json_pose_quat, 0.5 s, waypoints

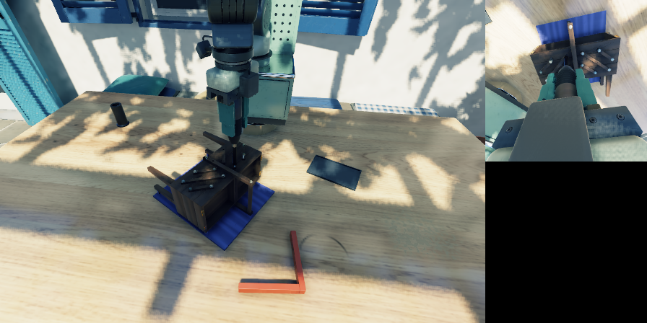R 409 -9 241, 0 1 -100, 87 -49 0, 32. Camera 816 61 502, -74 -9 -66, -14 99 1
{"arm": {"position": [0.409, -0.009, 0.241], "rotation": [0.004, -0.862, -0.506, -0.004], "gripper": 0.032}}

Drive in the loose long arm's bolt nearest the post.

{"arm": {"position": [0.409, -0.009, 0.236], "rotation": [0.002, -0.863, -0.506, -0.005], "gripper": 0.022}}
